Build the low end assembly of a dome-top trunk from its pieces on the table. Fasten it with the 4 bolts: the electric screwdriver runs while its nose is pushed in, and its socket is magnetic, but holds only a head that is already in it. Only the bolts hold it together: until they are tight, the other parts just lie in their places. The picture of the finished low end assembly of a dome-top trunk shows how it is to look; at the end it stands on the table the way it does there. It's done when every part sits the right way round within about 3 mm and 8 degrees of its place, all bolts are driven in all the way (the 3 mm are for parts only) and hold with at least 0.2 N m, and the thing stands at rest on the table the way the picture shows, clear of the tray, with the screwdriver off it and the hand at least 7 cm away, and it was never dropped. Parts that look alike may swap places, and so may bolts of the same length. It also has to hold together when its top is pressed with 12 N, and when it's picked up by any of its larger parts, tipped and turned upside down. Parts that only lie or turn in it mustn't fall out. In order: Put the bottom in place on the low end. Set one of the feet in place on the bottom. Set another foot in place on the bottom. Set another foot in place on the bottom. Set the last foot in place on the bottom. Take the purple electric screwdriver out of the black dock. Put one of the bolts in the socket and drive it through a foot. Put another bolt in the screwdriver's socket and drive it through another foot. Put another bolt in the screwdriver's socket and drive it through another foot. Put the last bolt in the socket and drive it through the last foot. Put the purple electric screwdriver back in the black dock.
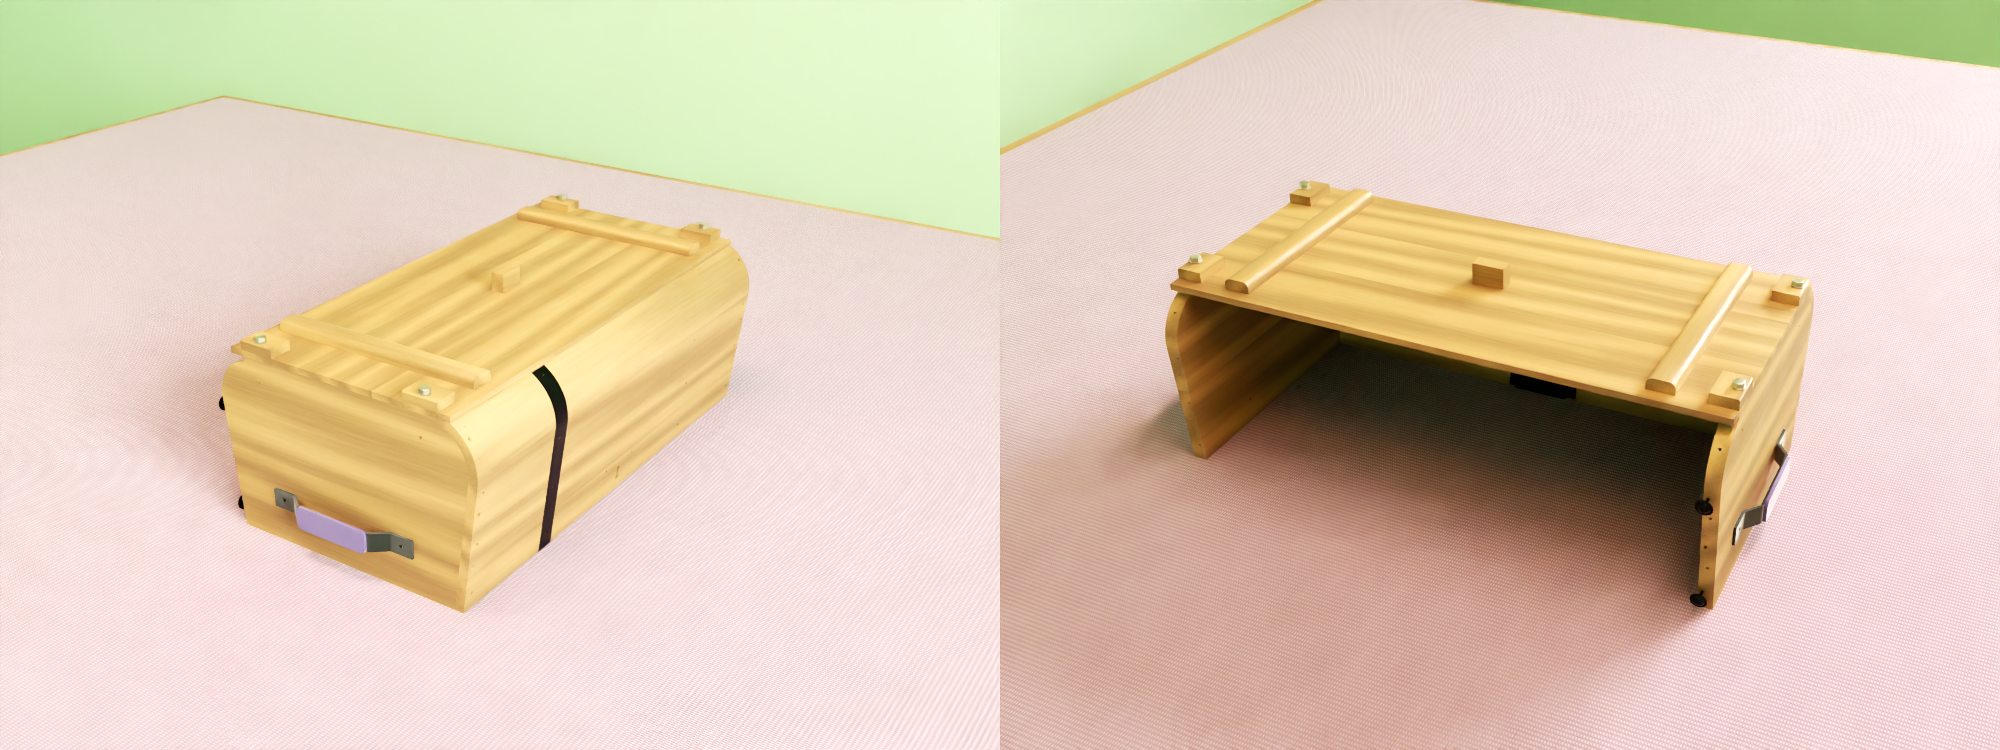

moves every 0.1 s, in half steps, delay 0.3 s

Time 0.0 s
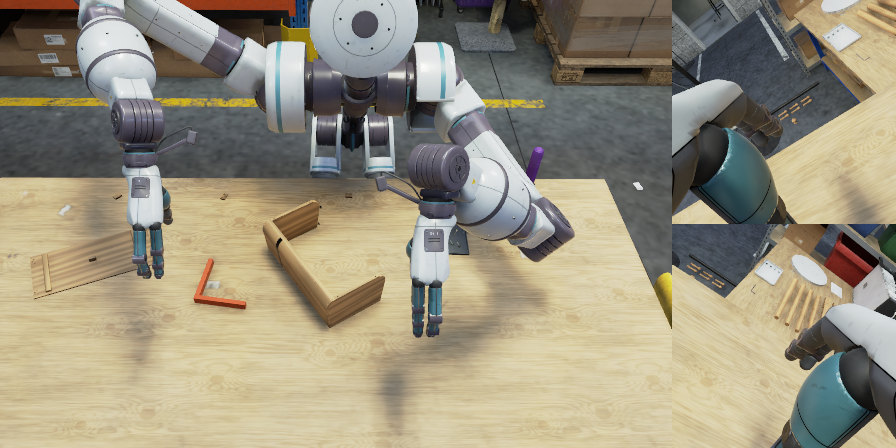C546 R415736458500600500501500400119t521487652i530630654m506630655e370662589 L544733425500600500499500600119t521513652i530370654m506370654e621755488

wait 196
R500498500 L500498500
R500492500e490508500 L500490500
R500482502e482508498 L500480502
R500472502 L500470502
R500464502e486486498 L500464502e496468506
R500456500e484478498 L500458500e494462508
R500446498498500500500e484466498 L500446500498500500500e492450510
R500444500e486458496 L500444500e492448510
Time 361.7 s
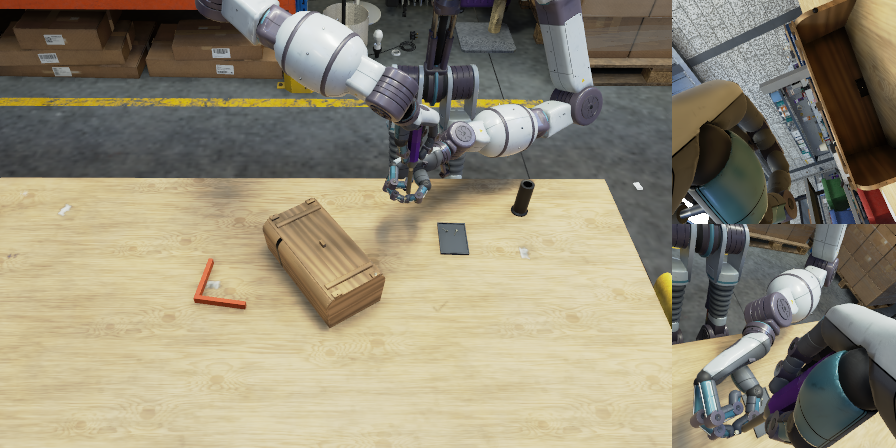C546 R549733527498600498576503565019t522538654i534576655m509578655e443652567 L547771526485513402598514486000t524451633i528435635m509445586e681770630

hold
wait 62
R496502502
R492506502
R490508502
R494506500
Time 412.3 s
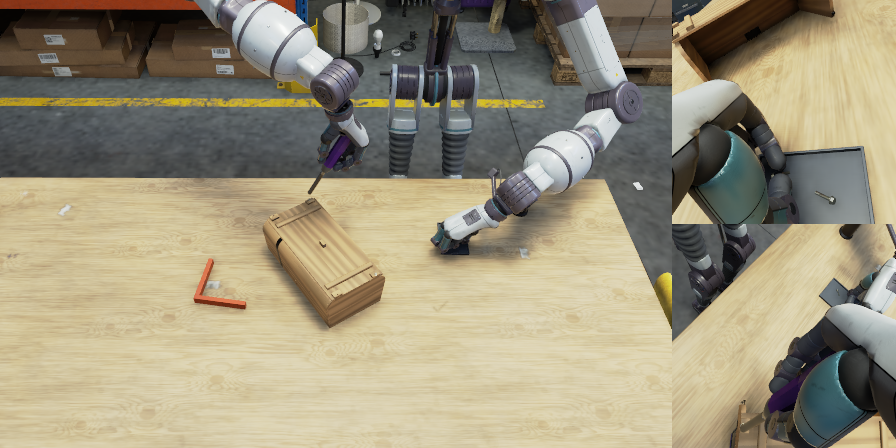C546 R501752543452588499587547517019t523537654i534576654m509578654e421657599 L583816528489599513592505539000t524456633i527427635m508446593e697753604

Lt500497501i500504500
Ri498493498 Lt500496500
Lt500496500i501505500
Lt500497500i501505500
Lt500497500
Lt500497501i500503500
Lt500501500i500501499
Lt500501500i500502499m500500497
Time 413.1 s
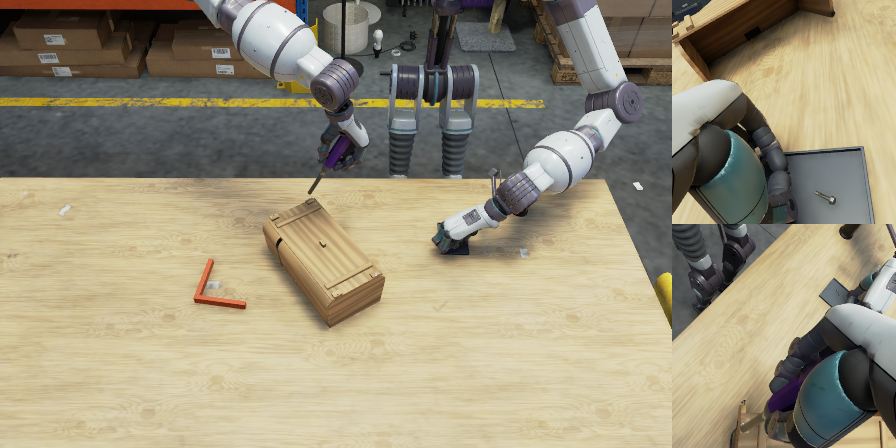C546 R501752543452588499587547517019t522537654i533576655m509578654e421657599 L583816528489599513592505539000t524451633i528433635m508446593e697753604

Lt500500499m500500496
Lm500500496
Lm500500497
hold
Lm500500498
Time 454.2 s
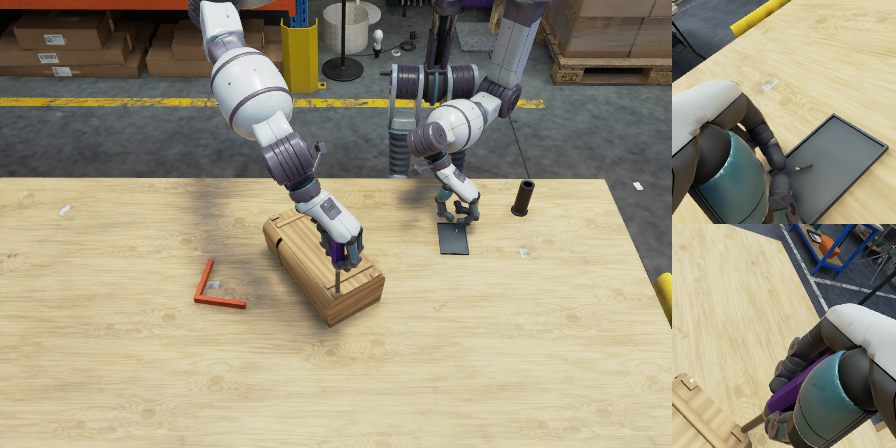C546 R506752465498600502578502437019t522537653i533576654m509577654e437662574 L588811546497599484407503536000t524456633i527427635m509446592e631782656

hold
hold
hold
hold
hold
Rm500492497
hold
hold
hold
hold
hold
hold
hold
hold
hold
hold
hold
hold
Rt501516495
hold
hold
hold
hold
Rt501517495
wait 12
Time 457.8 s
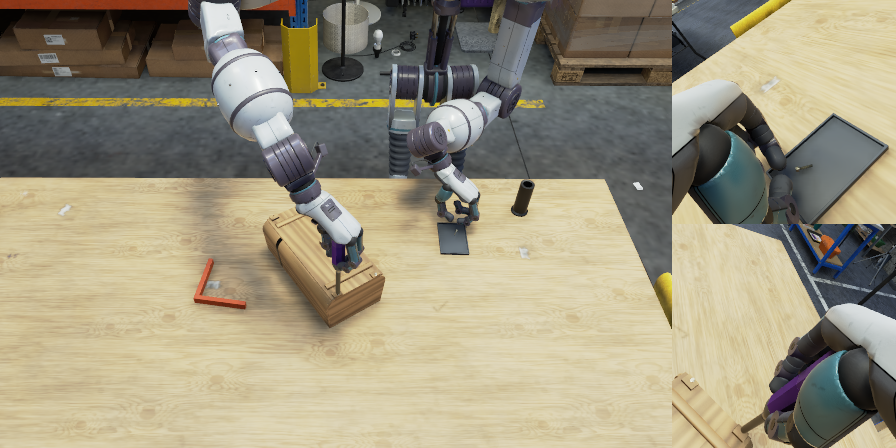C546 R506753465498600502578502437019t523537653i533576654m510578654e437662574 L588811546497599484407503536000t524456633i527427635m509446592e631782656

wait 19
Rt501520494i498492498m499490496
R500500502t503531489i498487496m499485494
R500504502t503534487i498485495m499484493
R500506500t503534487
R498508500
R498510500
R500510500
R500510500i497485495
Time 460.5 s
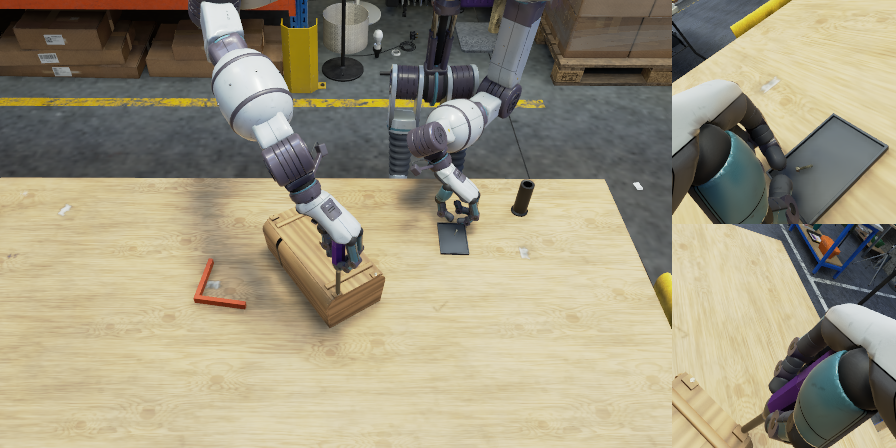C546 R506753465498600501578502437018t523538653i534576654m509577654e437662574 L588811546497599484407503536000t524456633i527427635m509446592e631782656

hold
hold
R500508502
hold
R500508500
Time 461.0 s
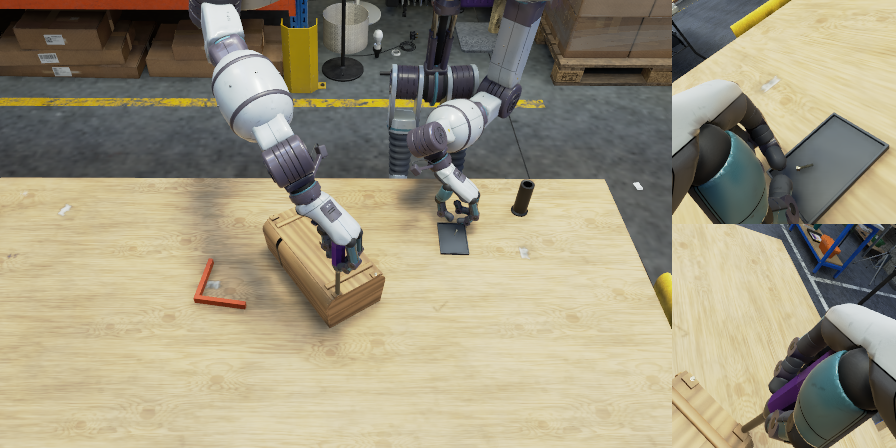C546 R506754465498600502577502437018t523538653i534576654m509577654e437662573 L588811546497599484407503536000t524456633i527427635m509446592e631782656

R500508500
R500508500500502500500
hold
R500508502
hold
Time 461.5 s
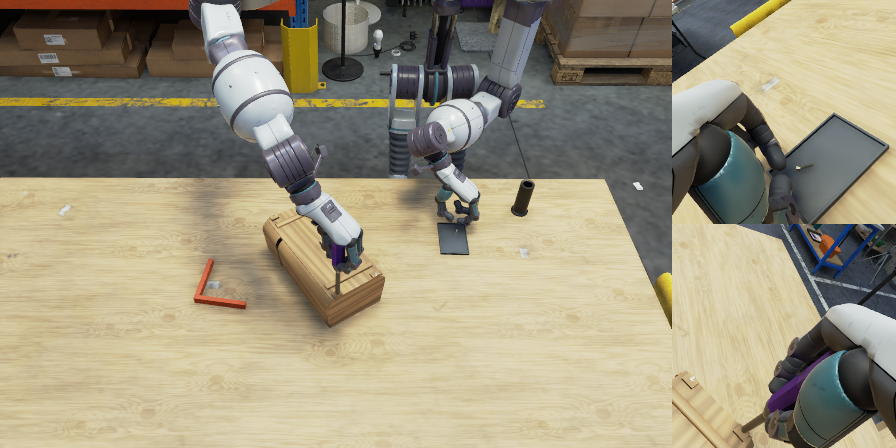C546 R506754465498600502577503436018t522538653i534576654m509577654e437662573 L588811546497599484407503536000t524456633i527427635m509446592e631782656

R498510502
hold
R500510500t504534487e502498498
hold
hold
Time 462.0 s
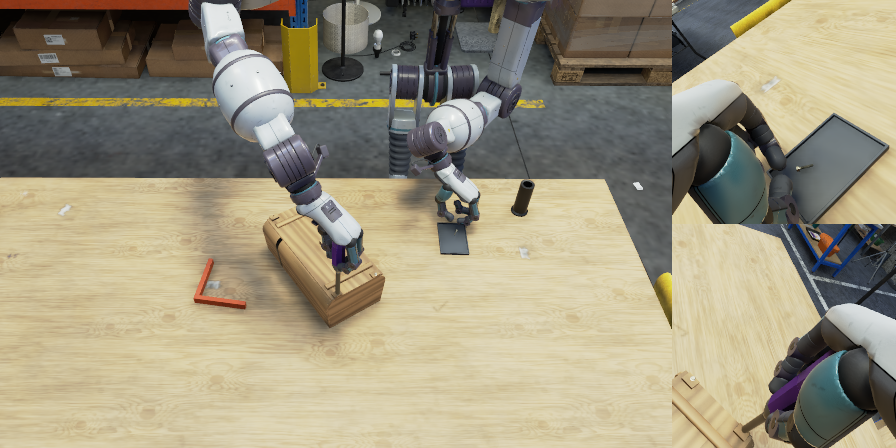C546 R506754466498600501577502436018t522538653i534576654m509577654e437662574 L588811546497599484407503536000t524456633i527427635m509446592e631782656

hold
hold
R500510500
hold
R498510500
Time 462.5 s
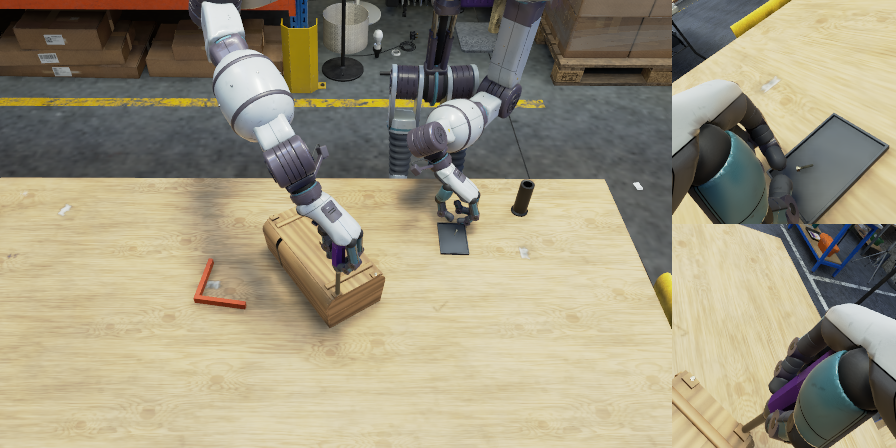C546 R506754466498600501577503436018t522538653i534576654m509577654e437662573 L588811546497599484407503536000t524456633i527427635m509446592e631782656

hold
R498510500500502498500
hold
R500510500
hold
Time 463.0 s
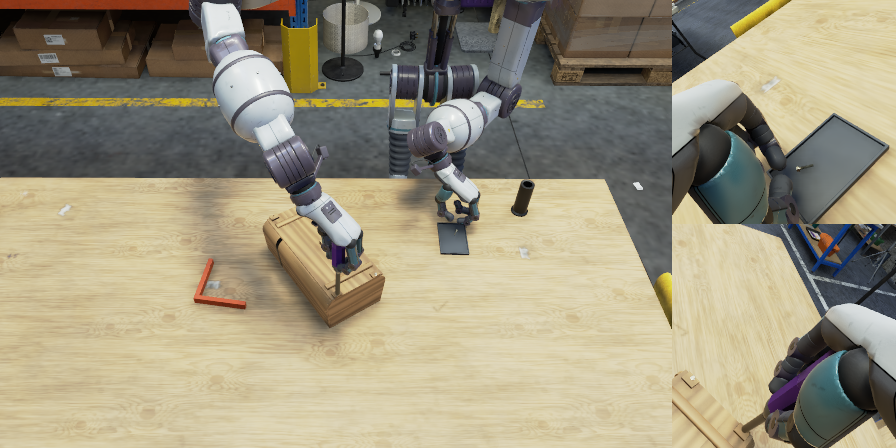C546 R506755465498600502577502436018t522538653i534576654m509577654e437662573 L588811546497599484407503536000t524456633i527427635m509446592e631782656

R500510500
R500512500i497485494
hold
hold
Rm499484493
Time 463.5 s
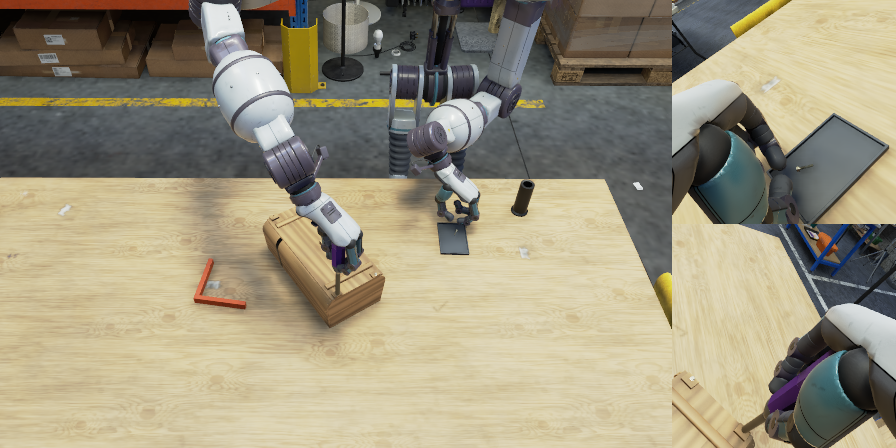C546 R506755465498600502576502436018t522538653i534575654m509577654e437662573 L588811546497599484407503536000t524456633i527427635m509446592e631782656

hold
R500512500
hold
R500512502
hold
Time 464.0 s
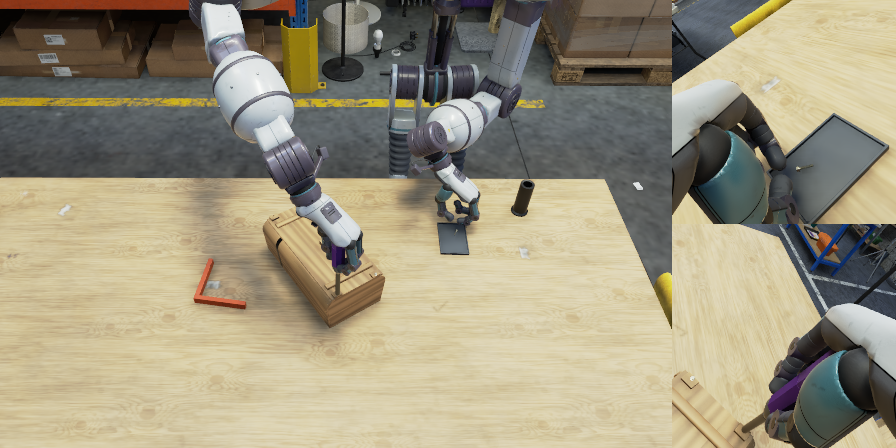C546 R506755465498600502576502436018t522538653i534575654m510577654e437662573 L588811546497599484407503536000t524456633i527427635m509446592e631782656

hold
hold
R500512500
R500512500500502500500
hold
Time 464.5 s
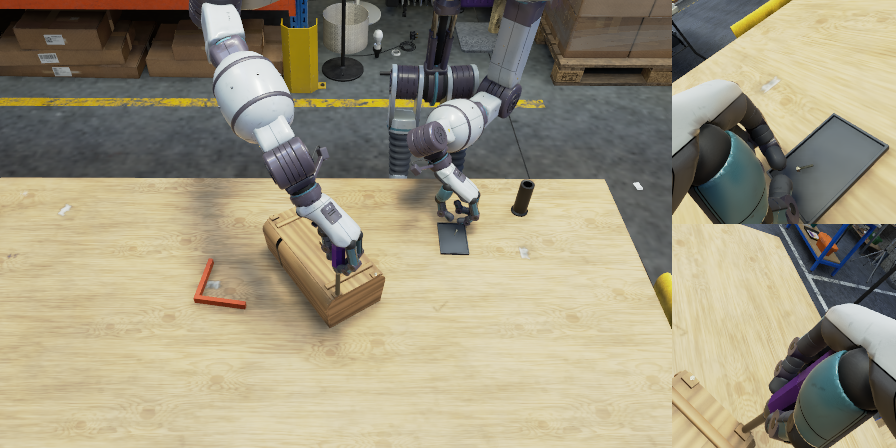C546 R506755466498600501576502436018t522538653i534575654m510577654e437662573 L588811546497599484407503536000t524456633i527427635m509446592e631782656

R500512500
hold
hold
Rt507534487
Rt511534487i497487495
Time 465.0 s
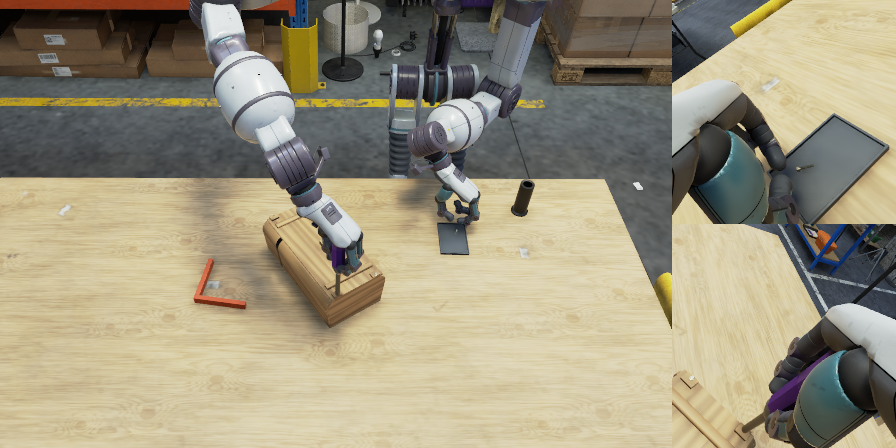C546 R506756465498600502576503435018t521538653i534575654m510577654e437662573 L588811546497599484407503536000t524456633i527427635m509446592e631782656

R498500498t515535487i497489496m498482492
Rt517535487
Rt510535486i497486495
R500508500500500500500t505534487
Rm499485493
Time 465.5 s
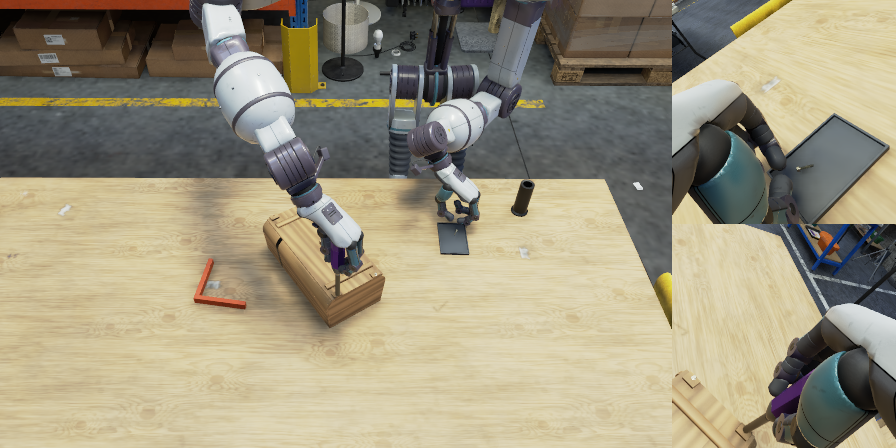C546 R506755465498600502576503435018t522538653i533575654m509577654e437662573 L588811546497599484407503536000t524456633i527427635m509446592e631782656

R502506502t503531488i497485495m499486494
R500504502t502527491i498488496m499488495
Rt502524492i498489497m500490496
R500504500t502522493i498490497m500491496
Rt501521494i498491497
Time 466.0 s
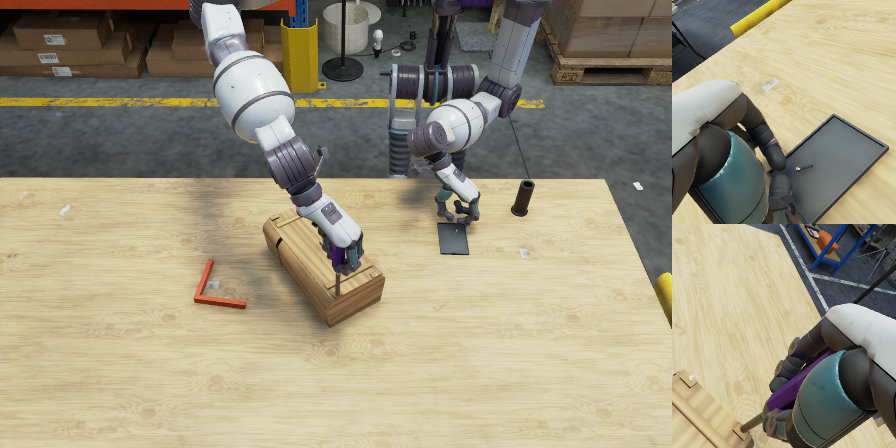C546 R506755465497600502576503435018t525538653i533576654m509576654e437662573 L588811546497599484407503536000t524456633i527427635m509446592e631782656

Rt501519494m500492496
Rt501519495i499492498m500492497
Rt501518495m500493497
Rt500518495
hold
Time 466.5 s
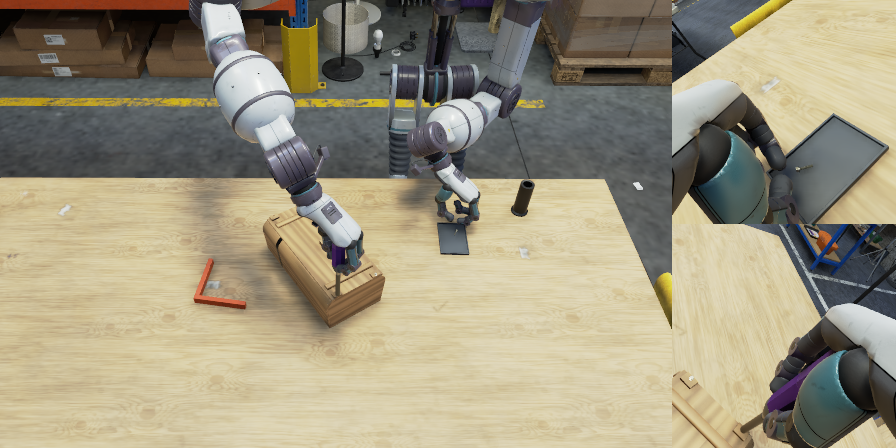C546 R506755465498600502576503435019t524537653i533576654m509576654e437662573 L588811546497599484407503536000t524456633i527427635m509446592e631782656

Rt500517495
Ri498493498
Rm500493497
hold
Ri499493498
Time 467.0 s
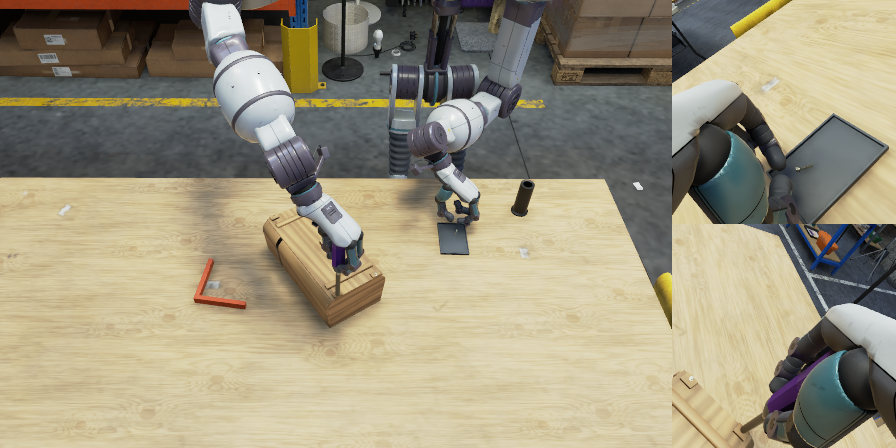C546 R506755465498600502576503435019t524537653i533576654m509577654e437662573 L588811546497599484407503536000t524456633i527427635m509446592e631782656

hold
hold
hold
Rt500517495
hold
hold
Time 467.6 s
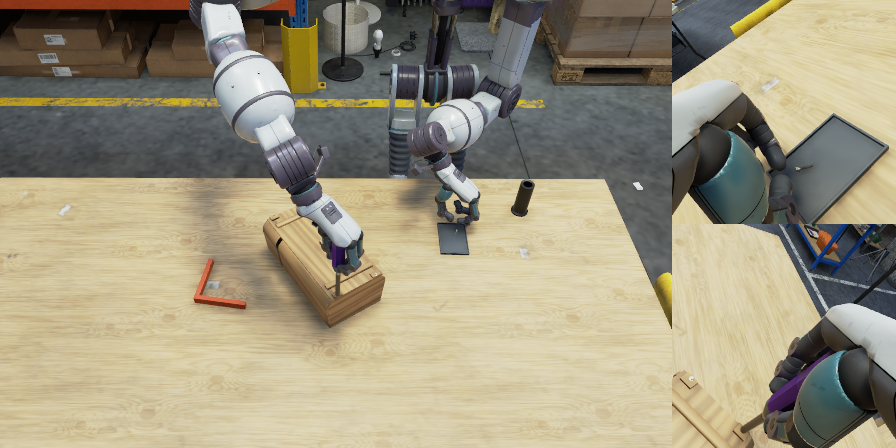C546 R506755465498600502576503435019t523537653i533576654m509577654e437662573 L588811546497599484407503536000t524456633i527427635m509446592e631782656

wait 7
Rt500517496
hold
hold
Rt500517495
hold
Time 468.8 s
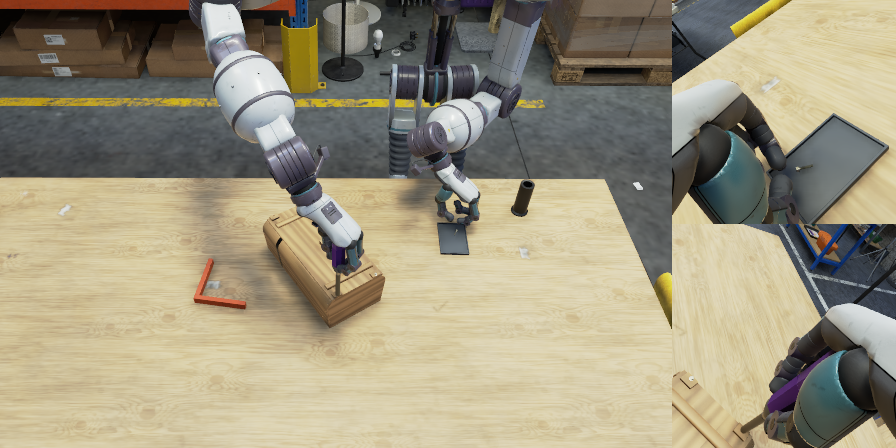C546 R506755465498600502576503435019t523537654i533576654m509577654e437662573 L588811546497599484407503536000t524456633i527427635m509446592e631782656

hold
hold
Rt499517495
Rm500493498
hold
hold
Rm500493497
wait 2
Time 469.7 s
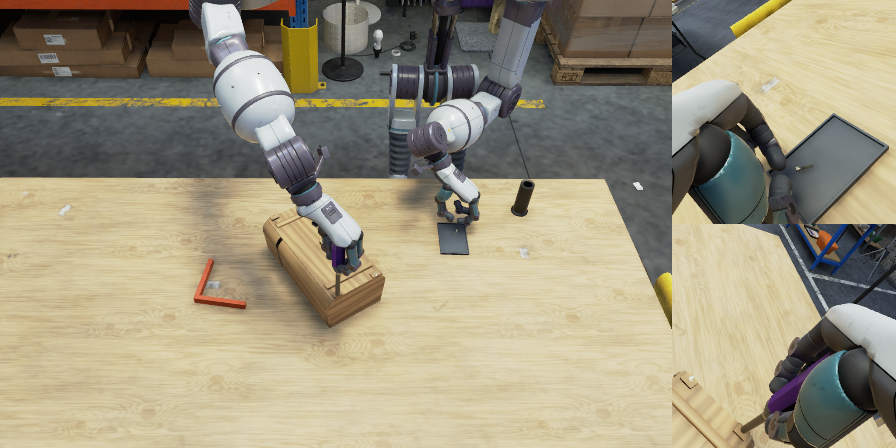C546 R506755465498600502576503435019t522537654i533576654m509577654e437662573 L588811546497599484407503536000t524456633i527427635m509446592e631782656

hold
hold
hold
hold
hold
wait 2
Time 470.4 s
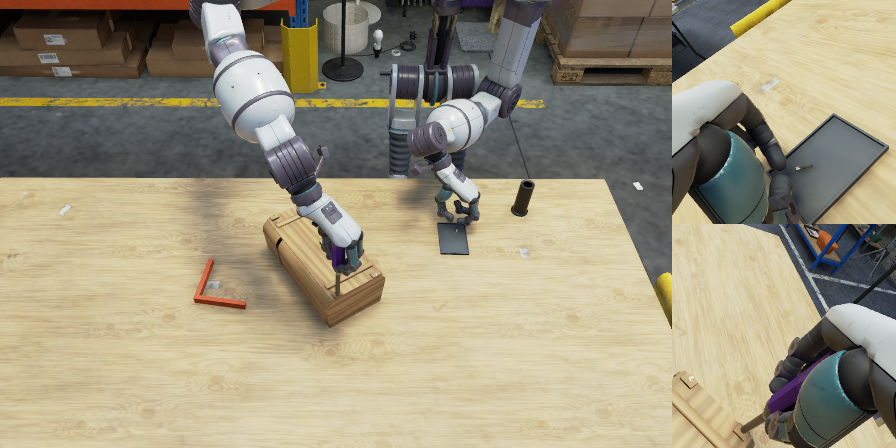C546 R506755465498600502576503435019t522537654i533576654m509577654e437662573 L588811546497599484407503536000t524456633i527427635m509446592e631782656

hold
hold
hold
Rt501517495
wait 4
R500504502498500500500 L500502494
R504504506496500504500 L502508480500502500500
R510504512492500508500 L503514472
R516506518486500514500 L503518472500502500500
R522506524482500516500 L504518480
R525504526480500518500 L502520490
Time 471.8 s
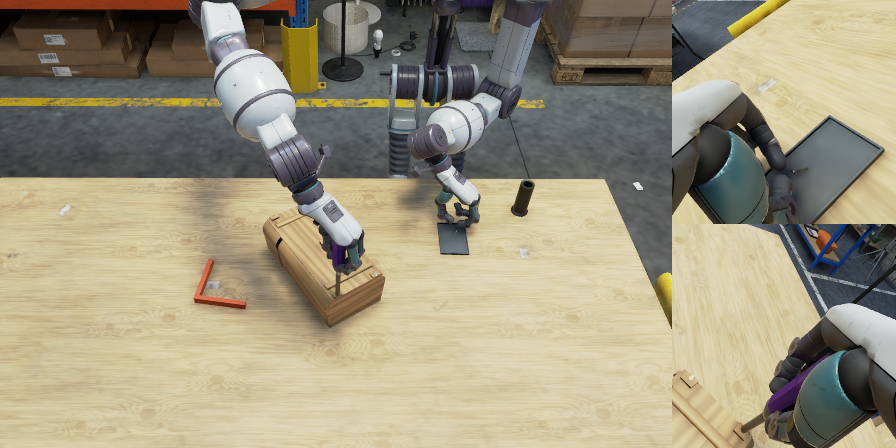C546 R508755466494600498576503435019t522537654i533576654m509577654e437660574 L588813542497599484407503537000t524456633i527427635m509446592e631782654

R527506527478500520500e502468500 L500518498
R527510527478500520500 L500510500
R527510525480500520500
R522510524482500518500 Lt500501501
R518504520484498514500
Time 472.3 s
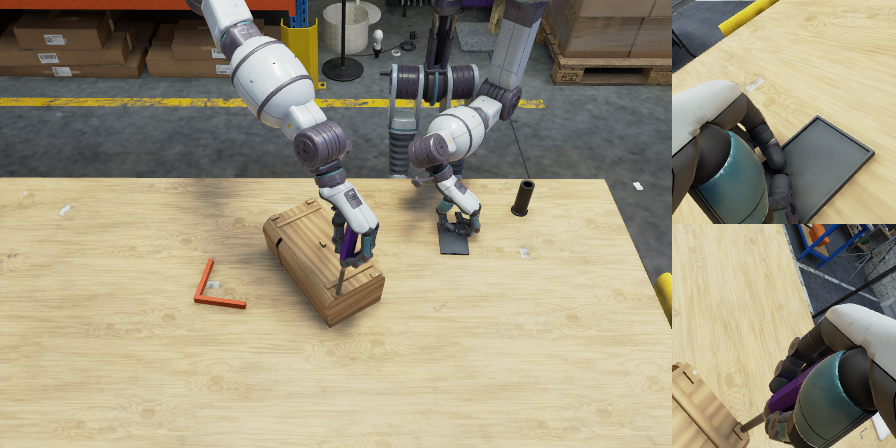C546 R513756472478596482575504434019t522537653i533576654m509577654e436653575 L589816540497599484407503538000t524455632i527427635m509446592e631782653

R512490514488498510500
R508478508492500506500
R506474502496500504500 Lt501502502
R504482502e502486498 Li500499501
R502490500500500502500
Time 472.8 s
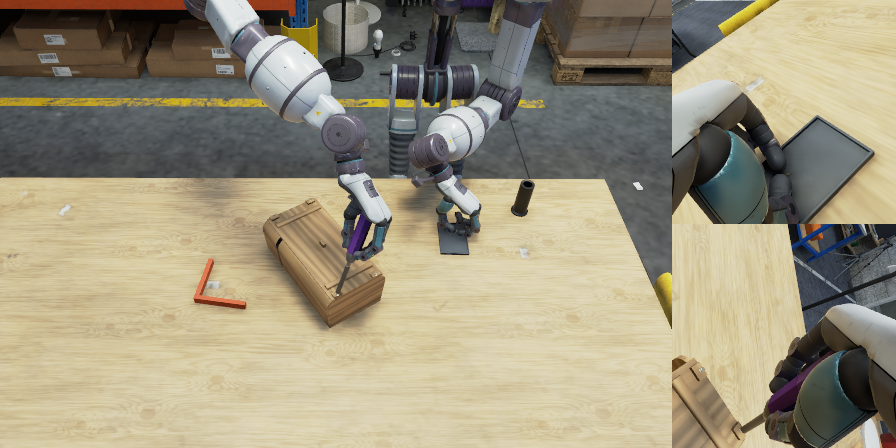C546 R516755476467590470575505434019t522537653i533576655m509577654e435656576 L589816540497599484407503538000t524456633i527427635m509446592e631782653

R500498500
hold
hold
hold
L500504500
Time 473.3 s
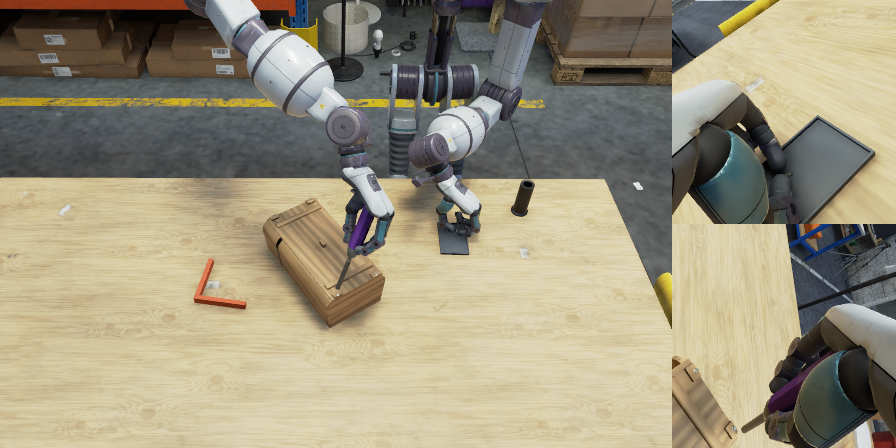C546 R516752476466589469575506434019t522537653i533576655m509577654e435654576 L589816540497599484407503538000t524456633i527427636m509446592e631782653

Lt500502502
Lt500498501i500504500
Lt500496500i501505500
Lt500496500i501506500
L500498502t500496500i501505500
hold
L500504500t500496500
Lt500499499i500503498m500500499
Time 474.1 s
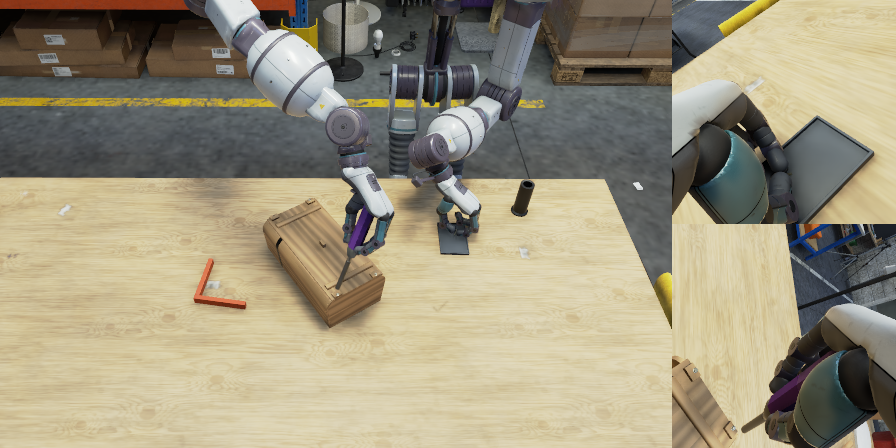C546 R516752476466589469575506434019t522537653i533576655m509577654e435654576 L589816540497599484407503538000t524452633i528432636m509446592e631782653

Lm500500497
Lm500500496
Lm500500496
hold
hold
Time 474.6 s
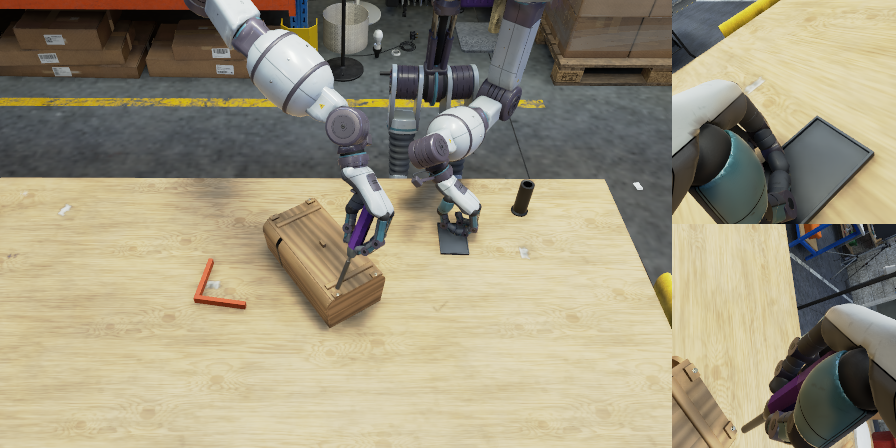C546 R516752476466589469575506434019t522537653i533576655m509577654e435654576 L589816540497599484407503538000t524451633i528435635m509445590e631782653

L498496502
L498484502e504498494
L498468500m500500499
L498454500
R502502502 L500454502
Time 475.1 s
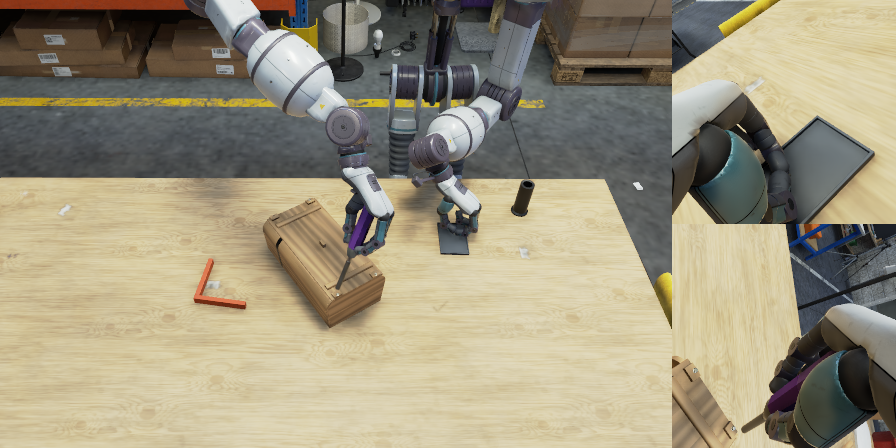C546 R516752476466589470575506434019t522537653i533576655m509577654e435654576 L588815541497599484407503538000t524452633i528435635m509445587e631782652

L500458502
L502472500
hold
L500498500
hold
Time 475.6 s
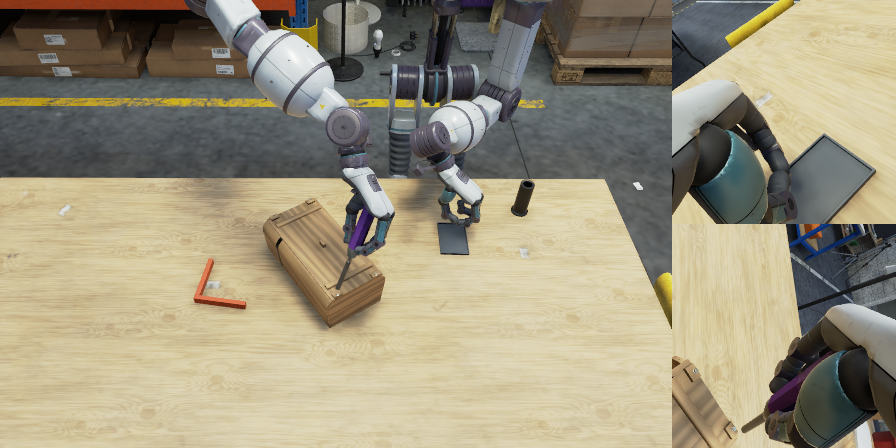C546 R517752476466589469575506434019t522537653i533576655m509577654e435654576 L588804541497599484407503538000t524452633i528435635m509445586e630782650

hold
hold
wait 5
Rt502517495
hold
hold
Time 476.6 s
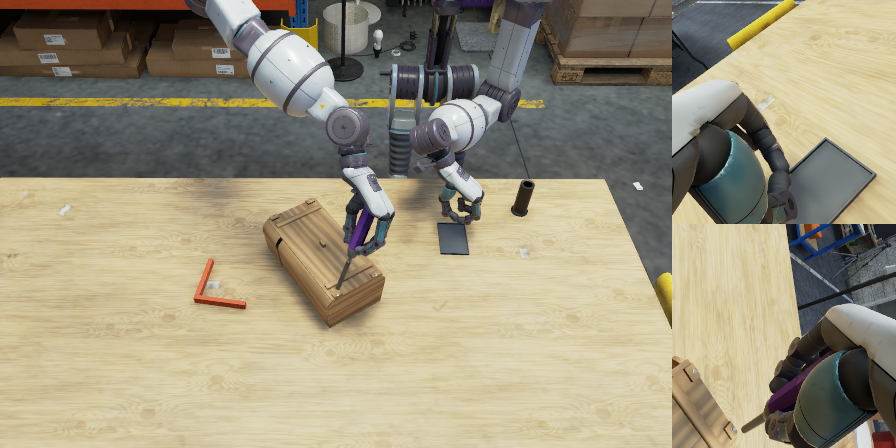C546 R517752476466589469575506434019t522537653i533576655m509577654e435654576 L588804540497599484407503538000t524452633i528435635m509445586e630782650

Rt501517495
Ri498492497
hold
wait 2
Ri499492498
hold
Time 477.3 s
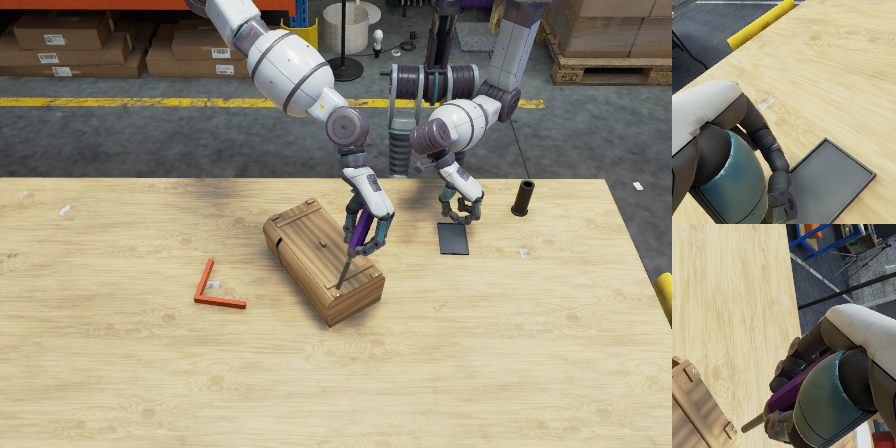C546 R517752476466589470575506434019t523537653i533577654m509577654e435654576 L588804541497599484407503538000t524452633i528435635m509445586e630782650

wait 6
Rt500517495
hold
hold
hold
hold
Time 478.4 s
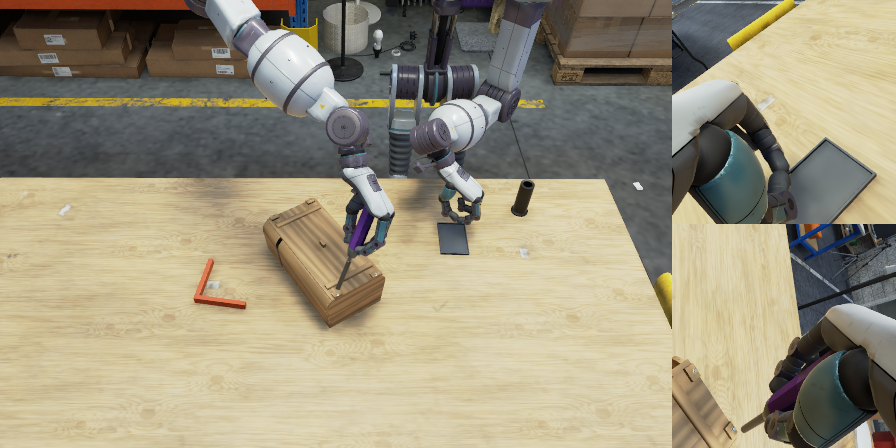C546 R517752476466589470575506434019t522537653i534577655m509577654e436654576 L588804541497599484407503538000t524452633i528435635m509445586e630782650

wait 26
R500496500 L500500500500502500500
R500484500500504498500 L500496494500506498500
R502468500502510494500 L498492488500510494500
R510454500504518490500 L496486480500516490500e521500466
R522452500506522488500 L493484474502524486500
R550460499506528486500 L493480466502530482500
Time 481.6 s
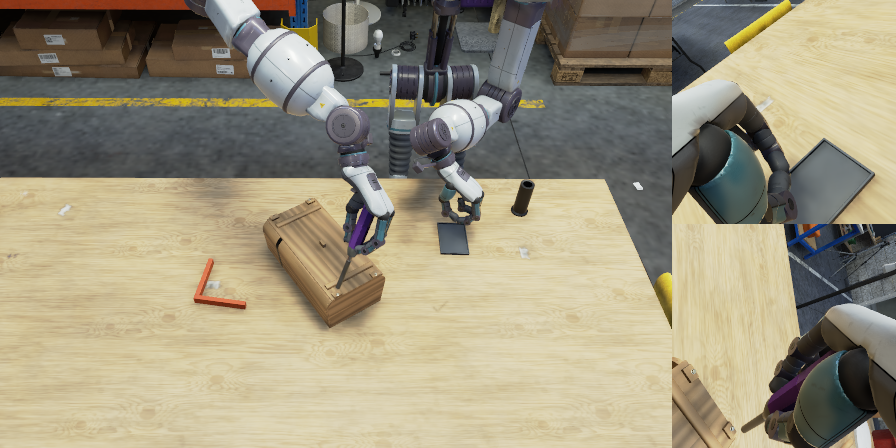C546 R517749476467590471573505431019t522537653i534576655m509577654e435653576 L588803539498599484409505541000t524452633i528435635m509445586e631782649

R574468499506530484500t501516495e535492459 L491478462502532482500
R588474498508532484500 L493478460502532480500
R590474498508532484500 L493478460502532480500
R588476498506532484500e551500451 L489476460500530480500
R584476498506532484500 L487478462500530478500
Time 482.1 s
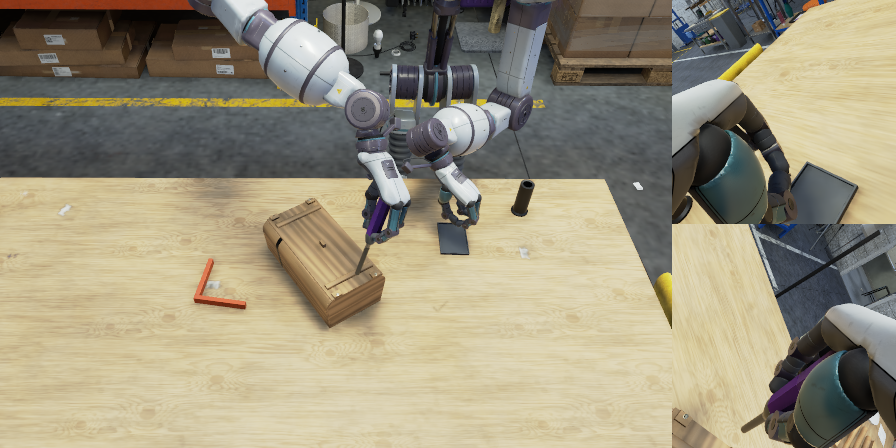C546 R530740476474595484554500416019t522537653i534576655m509577654e441651569 L587798531510598484424518563000t524452633i528435635m509445586e638781636

R584472498506532482500e553496453 L487476462500530476500
R584476502506530482500t501517495 L489480464502528476500
R584476500506530484500e555498455 L489480464502528476500
R582472498506530484500 L489476462500528476500
R576476499506528486500 L489478464499526474500e523480448
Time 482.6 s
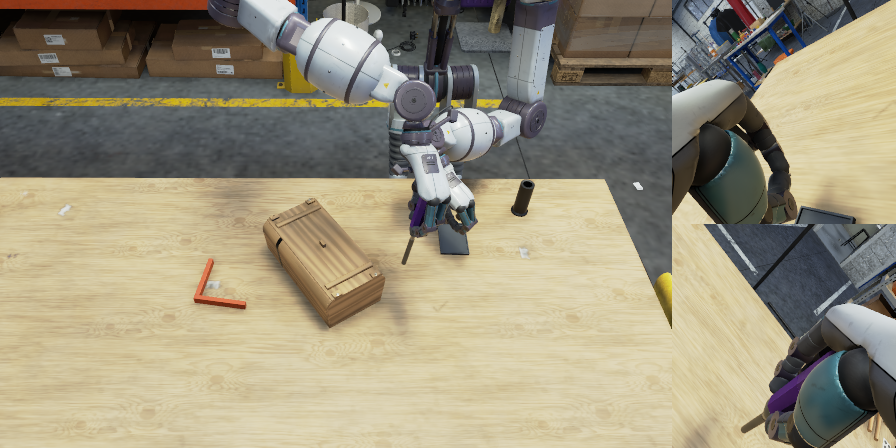C546 R555734476487599496525500403019t522537653i534576655m509577654e454652557 L584792520528594480451532581000t524452633i528435635m509445586e644778623

R566484501504524488500 L491480466501524472500
R550486501502518490500 L489478464501524472500
R534492501502512494500e528498483 L489482466501524472500
R516494502502506496500 L489482464499524470500
R506494500500502498500 L491480464499522470500
